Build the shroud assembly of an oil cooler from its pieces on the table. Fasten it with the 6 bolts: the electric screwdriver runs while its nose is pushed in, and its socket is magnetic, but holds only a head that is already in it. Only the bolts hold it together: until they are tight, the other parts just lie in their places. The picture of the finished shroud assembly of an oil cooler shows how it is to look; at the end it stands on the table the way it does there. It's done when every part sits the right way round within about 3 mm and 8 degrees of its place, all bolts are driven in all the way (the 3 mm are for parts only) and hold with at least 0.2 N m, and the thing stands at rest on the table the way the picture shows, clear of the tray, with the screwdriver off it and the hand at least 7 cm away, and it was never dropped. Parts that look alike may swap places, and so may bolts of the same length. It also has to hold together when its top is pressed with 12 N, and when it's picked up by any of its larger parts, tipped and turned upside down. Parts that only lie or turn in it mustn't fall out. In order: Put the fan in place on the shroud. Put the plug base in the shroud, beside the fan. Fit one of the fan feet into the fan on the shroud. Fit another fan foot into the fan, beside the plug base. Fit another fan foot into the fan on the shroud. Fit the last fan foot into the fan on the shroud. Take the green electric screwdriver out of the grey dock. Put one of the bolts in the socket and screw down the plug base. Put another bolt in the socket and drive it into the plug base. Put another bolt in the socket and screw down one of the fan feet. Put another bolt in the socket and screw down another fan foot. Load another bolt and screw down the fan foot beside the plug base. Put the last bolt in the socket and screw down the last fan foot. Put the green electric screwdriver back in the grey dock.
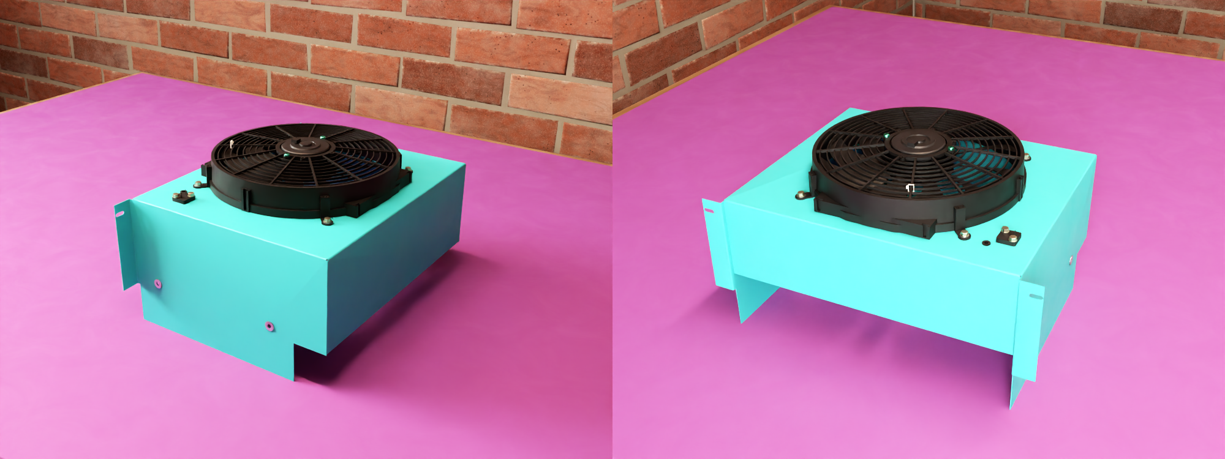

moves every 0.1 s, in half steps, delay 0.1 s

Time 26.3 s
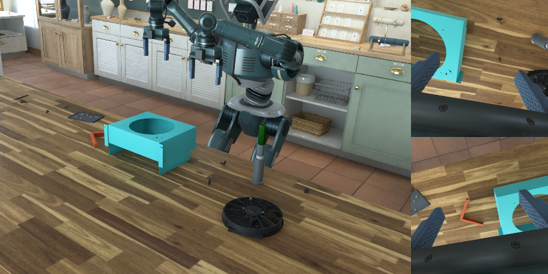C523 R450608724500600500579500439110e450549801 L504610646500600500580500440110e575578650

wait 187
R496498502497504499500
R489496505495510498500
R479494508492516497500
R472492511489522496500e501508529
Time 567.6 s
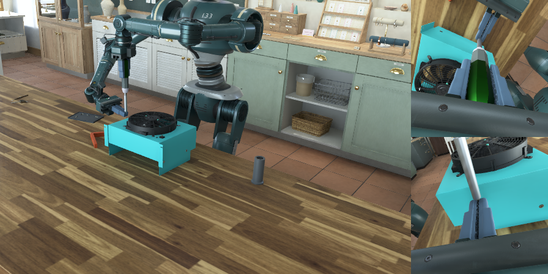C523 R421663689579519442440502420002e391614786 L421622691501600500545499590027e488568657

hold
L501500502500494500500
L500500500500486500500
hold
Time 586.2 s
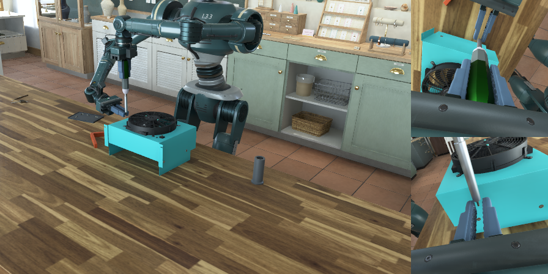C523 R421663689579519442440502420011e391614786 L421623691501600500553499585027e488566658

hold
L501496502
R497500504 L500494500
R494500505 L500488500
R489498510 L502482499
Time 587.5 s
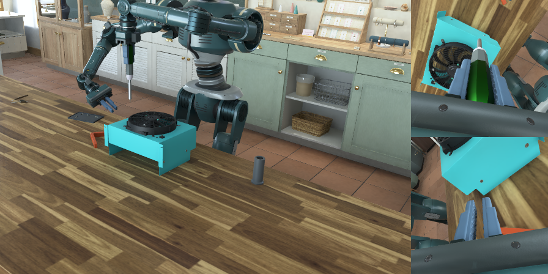C523 R404665709572543446431545444011e386599796 L428604682501600500538500592027e495557652

R459520562572538492500 L549490436500466500500
R462518563570542493500 L551496435500466500500
R462516563567548496500 L550498433500466500500
R459516562564552498500 L550500433500466500500
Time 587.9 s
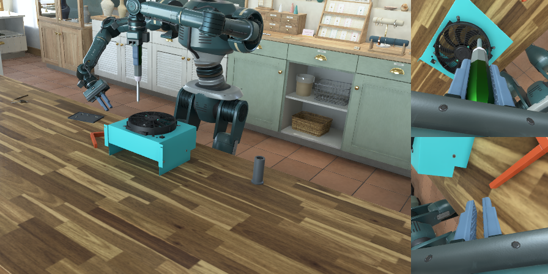C523 R396669723560567456425566497011e385589803 L439603667500600500513500599027e507556642

R458516565560554500500 L549500432501466497500
R458516565557558503503 L546498431501468497500
R457514563554562505500 L545496433500468500500
R457514563552564506500 L548496434498466501500
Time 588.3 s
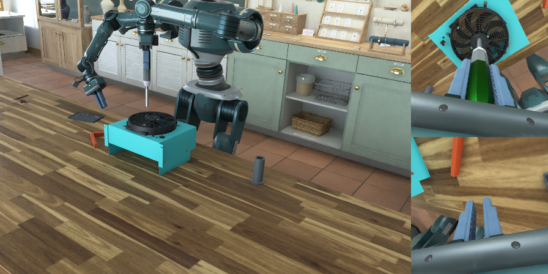C523 R387673738542585468436553556014e387581809 L449603652501600501488499599027e520556636

R456512564547566510496 L550496433500466500500
R454512565544568512500 L549500432500466500500
R456512564540570514500 L548510434500468500500
R456514564536572518500 L545520438499468498500
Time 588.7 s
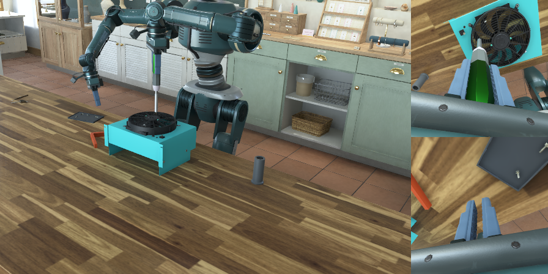C523 R377675752522596483473523593009e389576814 L460603637500600501462499593027e533557632

R458516560531570523500 L539532448499472498500
R459522558527566523500 L528540457500480500500e531514496
R473532540517546516500 L516540474500488500500
R487540520508522507500 L506532490
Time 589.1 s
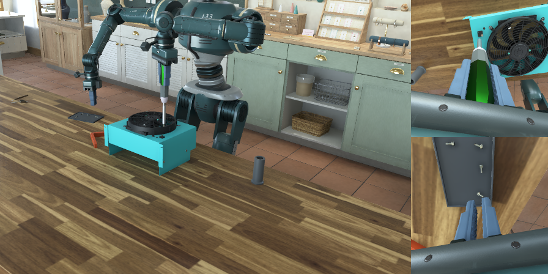C523 R369679764502600498520501598009e390575817 L468611626501600501446499584027e542561630

R495528504502508504500 L502518499
R499512503
R500502500500500500500
hold
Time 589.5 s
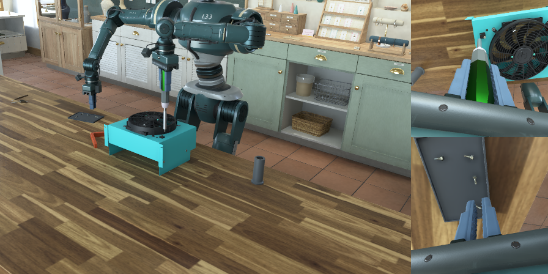C523 R368684766500600500526500597009e389577815 L468614626501600501445500584027e543563630

L498500501
R500498500
hold
hold
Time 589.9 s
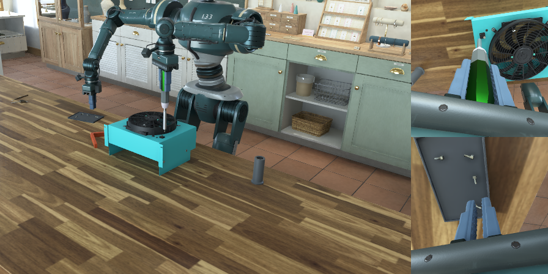C523 R368684766500600500526500597009e389577815 L468615626501600501445500584027e543563630

hold
hold
hold
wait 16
L497500499
